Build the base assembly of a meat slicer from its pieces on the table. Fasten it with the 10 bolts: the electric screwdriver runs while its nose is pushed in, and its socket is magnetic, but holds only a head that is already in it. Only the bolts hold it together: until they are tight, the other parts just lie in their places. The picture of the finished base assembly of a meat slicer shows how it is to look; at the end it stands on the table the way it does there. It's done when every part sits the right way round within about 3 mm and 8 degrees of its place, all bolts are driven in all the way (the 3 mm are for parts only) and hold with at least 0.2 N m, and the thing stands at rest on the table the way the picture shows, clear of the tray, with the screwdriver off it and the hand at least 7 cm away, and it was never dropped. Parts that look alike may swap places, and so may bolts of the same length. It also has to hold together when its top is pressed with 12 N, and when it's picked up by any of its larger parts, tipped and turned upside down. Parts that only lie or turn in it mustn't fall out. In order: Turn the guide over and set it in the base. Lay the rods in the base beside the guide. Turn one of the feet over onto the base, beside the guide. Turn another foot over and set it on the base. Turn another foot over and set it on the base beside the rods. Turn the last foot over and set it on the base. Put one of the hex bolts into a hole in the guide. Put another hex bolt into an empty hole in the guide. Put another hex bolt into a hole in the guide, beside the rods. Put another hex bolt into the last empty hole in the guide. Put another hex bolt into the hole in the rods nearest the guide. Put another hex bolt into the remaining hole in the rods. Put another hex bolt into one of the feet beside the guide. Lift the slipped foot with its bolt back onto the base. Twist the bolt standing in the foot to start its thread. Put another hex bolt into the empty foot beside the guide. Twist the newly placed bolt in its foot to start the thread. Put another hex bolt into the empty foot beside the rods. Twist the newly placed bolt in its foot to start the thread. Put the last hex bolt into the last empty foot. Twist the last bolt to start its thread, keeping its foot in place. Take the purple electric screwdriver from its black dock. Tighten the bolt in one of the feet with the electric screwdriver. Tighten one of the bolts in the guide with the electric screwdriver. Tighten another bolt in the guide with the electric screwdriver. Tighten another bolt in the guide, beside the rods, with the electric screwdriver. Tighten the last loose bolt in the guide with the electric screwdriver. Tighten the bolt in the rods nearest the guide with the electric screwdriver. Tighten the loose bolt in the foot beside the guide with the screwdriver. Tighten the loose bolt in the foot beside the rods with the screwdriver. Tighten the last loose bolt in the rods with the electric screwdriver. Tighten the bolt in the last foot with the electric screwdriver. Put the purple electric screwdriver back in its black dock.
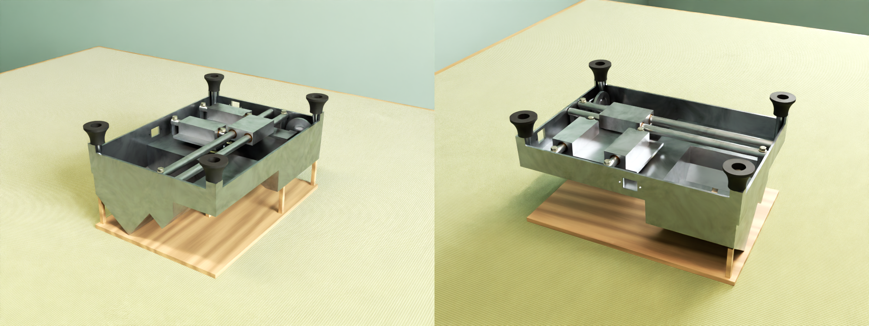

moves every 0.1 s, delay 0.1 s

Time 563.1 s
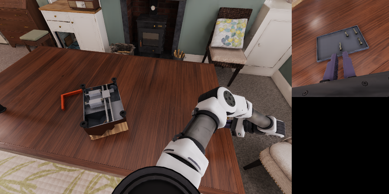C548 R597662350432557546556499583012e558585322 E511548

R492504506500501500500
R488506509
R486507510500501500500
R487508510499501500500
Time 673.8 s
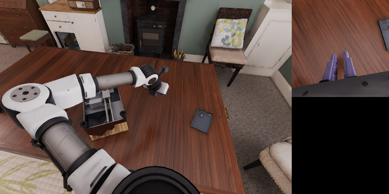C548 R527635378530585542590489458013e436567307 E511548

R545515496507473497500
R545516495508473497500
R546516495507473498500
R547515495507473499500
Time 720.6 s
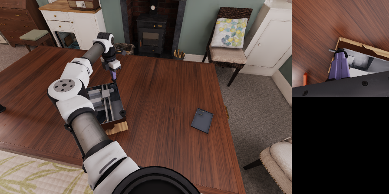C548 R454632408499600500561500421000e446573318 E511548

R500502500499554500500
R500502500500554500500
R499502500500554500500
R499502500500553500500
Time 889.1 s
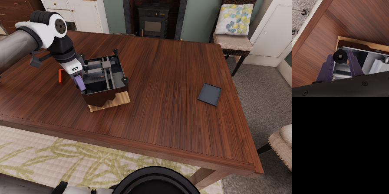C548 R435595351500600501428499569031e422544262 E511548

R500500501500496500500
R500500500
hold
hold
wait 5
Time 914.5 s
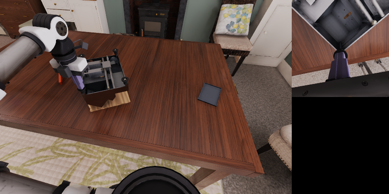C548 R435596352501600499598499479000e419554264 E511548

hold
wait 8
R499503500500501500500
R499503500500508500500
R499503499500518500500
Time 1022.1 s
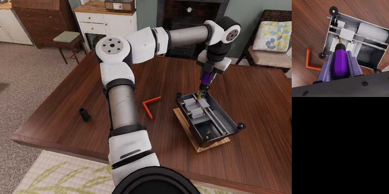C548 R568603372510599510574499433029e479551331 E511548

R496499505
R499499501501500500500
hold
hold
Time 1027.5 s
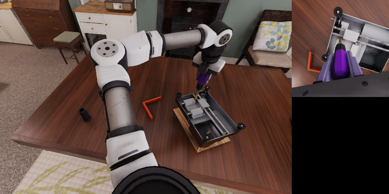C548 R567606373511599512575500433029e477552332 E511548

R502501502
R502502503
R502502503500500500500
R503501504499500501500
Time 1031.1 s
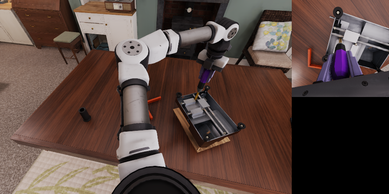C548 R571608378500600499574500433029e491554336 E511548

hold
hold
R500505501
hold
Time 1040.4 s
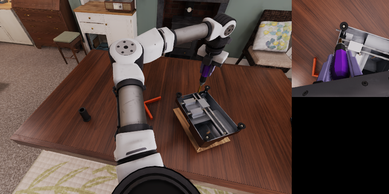C548 R573604384511599511574500433029e488553335 E511548

R500502500
R501501501
R502501502
R502501503
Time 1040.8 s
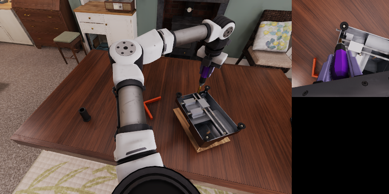C548 R574605385511599511574500433029e488554335 E511548

R502500503
R502500503500500500500
R503500504500500501500
R504500505499500502500
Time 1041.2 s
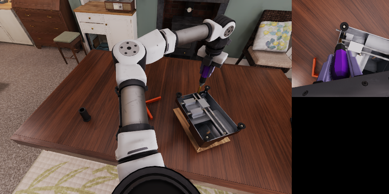C548 R575605386509599509574499433029e491554336 E511548

R504500505498500502500
R504500505498500502500
R504500504499500502500
R504499504498500502500
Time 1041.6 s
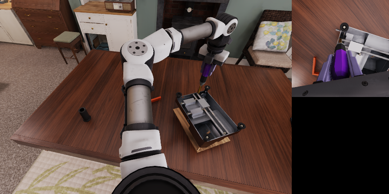C548 R576605388505600505574499433029e498554336 E511548

R503499504498500502500
R503499504498500502500
R503500503498500502500
R503501502499500502500
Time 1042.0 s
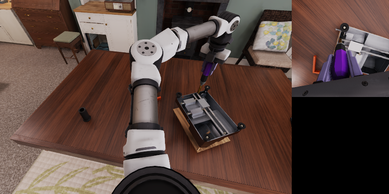C548 R578605389501600500574499433029e503555337 E511548

hold
R500502500
R500503500
R500504500
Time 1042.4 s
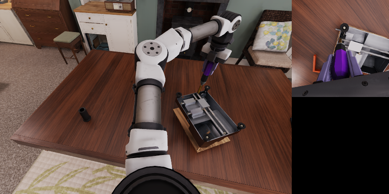C548 R578606389500600500574500433029e504555337 E511548

R500504501
R500505501
R500505501
R500505501
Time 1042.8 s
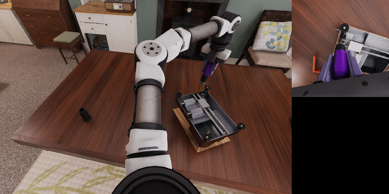C548 R578606389500600500574500433029e504555337 E511548

R500505501
hold
hold
R500505500
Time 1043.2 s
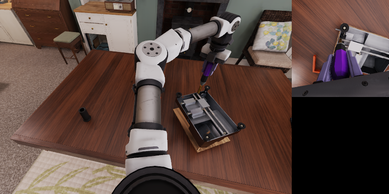C548 R578606390500600500574500433029e505556337 E511548

hold
hold
hold
R500505501
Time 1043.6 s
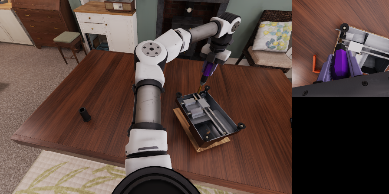C548 R578607389500600500574500433029e504556337 E511548

hold
R500505500
R500505500
hold
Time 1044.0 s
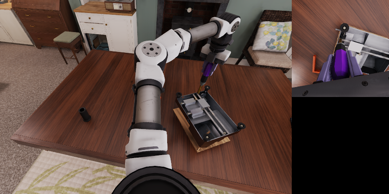C548 R578607389500600500574500433029e504556337 E511548

R500505501
hold
R500506501
hold
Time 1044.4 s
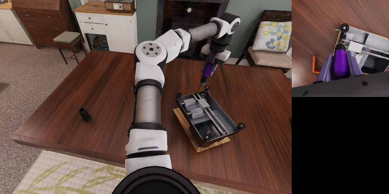C548 R578607389500600500574500433029e504556337 E511548

hold
hold
hold
hold
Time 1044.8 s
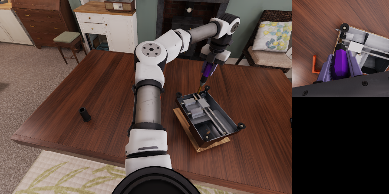C548 R578607390500600500574500433029e504556337 E511548

R501505501
hold
hold
R500505501
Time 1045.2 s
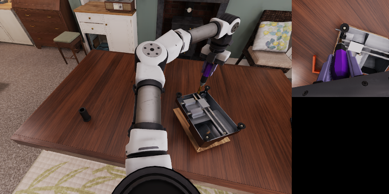C548 R578608390500600499574500433029e505556337 E511548

hold
hold
R499505501
hold
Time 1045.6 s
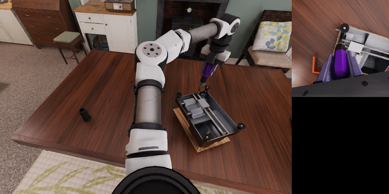C548 R578608390500600499574500433029e504556337 E511548

hold
R500505501
hold
R500505500
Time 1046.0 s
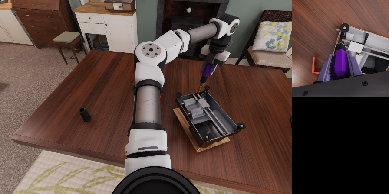C548 R578608390500600499574499433029e504556337 E511548

hold
hold
hold
R500505501500500500500
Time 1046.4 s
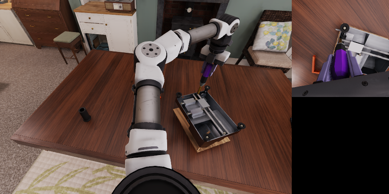C548 R578608389500600500574500433029e504556337 E511548

hold
hold
hold
hold
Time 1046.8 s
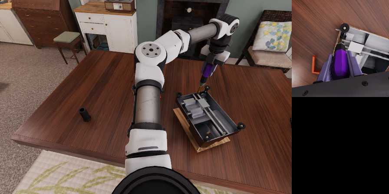C548 R578608390500600499575499433029e504556337 E511548

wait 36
R500503500
R500502500
R500499500
R500496501
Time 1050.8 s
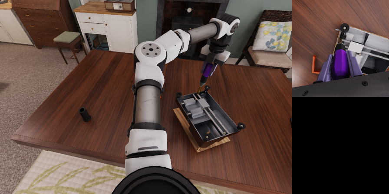C548 R578608389500600500575499433029e504556337 E511548

R500492501
R500486500
R503481498502500499500
R507480497504500497500
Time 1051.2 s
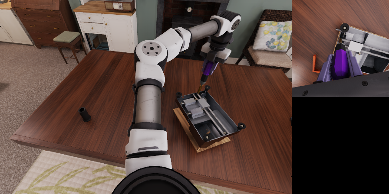C548 R578604389500600500575499433029e504554336 E511548

R510481497506500495500
R513483496507500494500
R512489496506500494500
R509494497504500496500
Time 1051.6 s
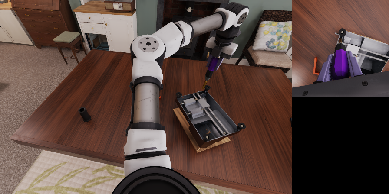C548 R583597388508599509575500433029e501550335 E511548

R505498498502500498500
hold
hold
R500499500
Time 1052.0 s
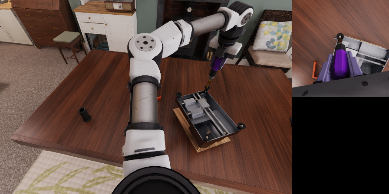C548 R585596387510599511575500433029e501550335 E511548

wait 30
R500499500
hold
hold
R501501501
R502502503
R504503504
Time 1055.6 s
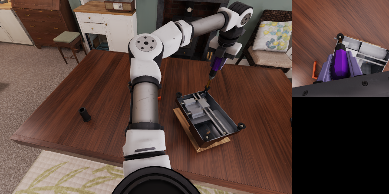C548 R585597388510599511575500433029e502551335 E511548

R505504503
R503503502
R500502501
R500501500
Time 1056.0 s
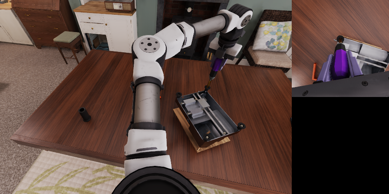C548 R586598389510599511574500433029e503552336 E511548

R501501501
R502501502
R502501502
R502501502
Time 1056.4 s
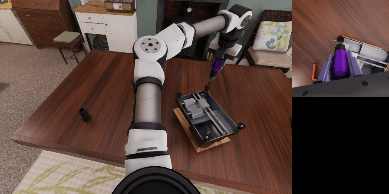C548 R587599389510599510574500433029e504552336 E511548

R503501504
R504502505500500501500
R505502507498500502500
R506501508497500503500
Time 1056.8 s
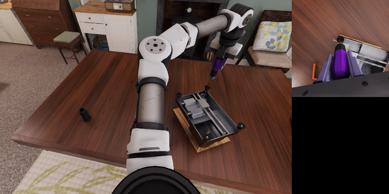C548 R588598391507600506574499433029e509552336 E511548

R507501508496500504500
R506501507496500505500
R505501505497500504500
R503501503
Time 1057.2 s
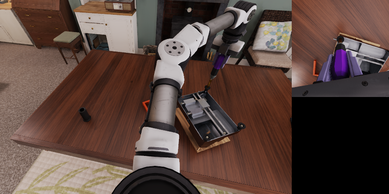C548 R590599393501600500574500433029e521554335 E511548

hold
R500499500500500500500
hold
hold
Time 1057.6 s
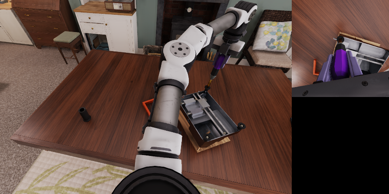C548 R590599393500600499574500433029e523554335 E511548

hold
hold
hold
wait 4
R500500500
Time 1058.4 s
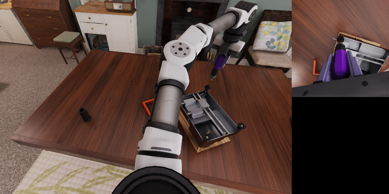C548 R590599393500600499574500433029e523554335 E511548

hold
R500501500
R500502500
R499503501
R499504501
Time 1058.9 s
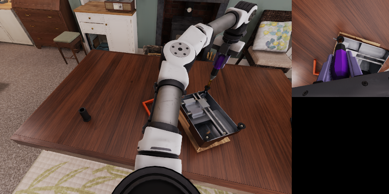C548 R590599394500600499574499433029e523554335 E511548

R500505501
hold
R500505501
R500505501
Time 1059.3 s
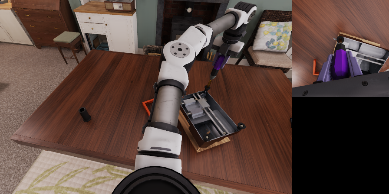C548 R590600394500600499574499433029e523555335 E511548

hold
hold
R500505500
hold
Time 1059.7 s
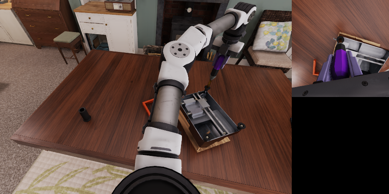C548 R590600394500600500574500433029e522555335 E511548

R500505501
hold
hold
R500505500
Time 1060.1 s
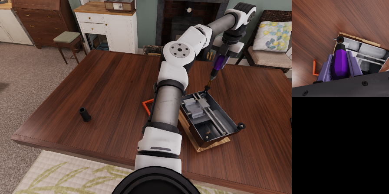C548 R590600394500600499574500433029e523555335 E511548

hold
R500505501
hold
hold
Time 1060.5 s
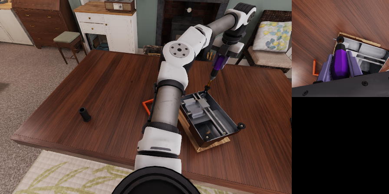C548 R590600394500600499574500433029e523555335 E511548

R499505501
hold
R500505500
R500505500
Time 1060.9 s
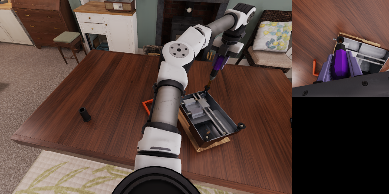C548 R590600394500600500574500433029e522555335 E511548

hold
hold
R500505501
hold
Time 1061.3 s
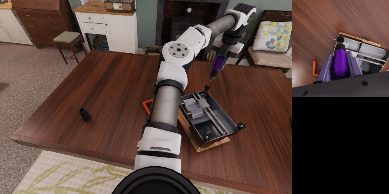C548 R590601394500600500574500433029e522555335 E511548

R500505501
hold
R500505501
hold
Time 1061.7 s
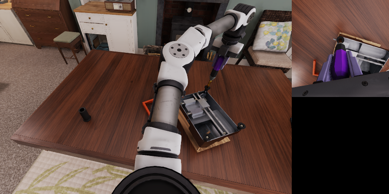C548 R590601394500600499574500433029e522555335 E511548

R500505501
hold
R500505501
hold
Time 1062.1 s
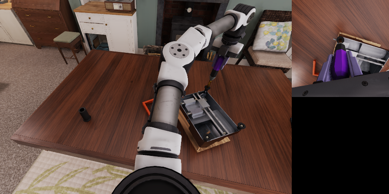C548 R590601394500600499574500433029e522555335 E511548

R500506501
hold
hold
R501505501
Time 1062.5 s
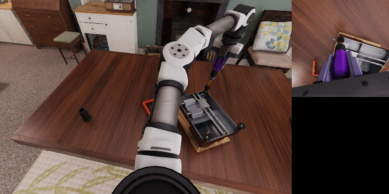C548 R590601394500600499575500433029e522555335 E511548

hold
hold
hold
hold
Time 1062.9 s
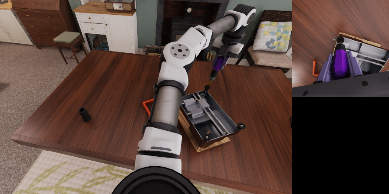C548 R591601394500600499575500433029e523555335 E511548

hold
hold
hold
hold
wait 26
